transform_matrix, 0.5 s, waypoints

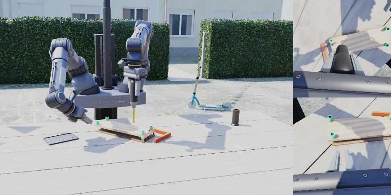R 498 -171 80, -39 67 -64, 78 61 16, 12. L 582 43 241, 0 -1 -100, -88 -47 1, 36. Base. Camera 1891 -265 538, -94 26 -23, 27 96 2
right matrix: -0.491 0.780 -0.387 0.498 0.436 0.606 0.665 -0.171 0.754 0.158 -0.638 0.080; gripper: 0.012
left matrix: 0.467 -0.884 -0.003 0.582 -0.884 -0.467 -0.007 0.043 0.005 0.006 -1.000 0.241; gripper: 0.036
base: 0.000 0.000 0.000

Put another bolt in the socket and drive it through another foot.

right matrix: -0.694 0.671 -0.259 0.509 0.531 0.721 0.445 -0.205 0.486 0.171 -0.857 0.062; gripper: 0.011
left matrix: 0.468 -0.884 0.001 0.623 -0.884 -0.468 -0.005 0.079 0.005 0.001 -1.000 0.233; gripper: 0.020
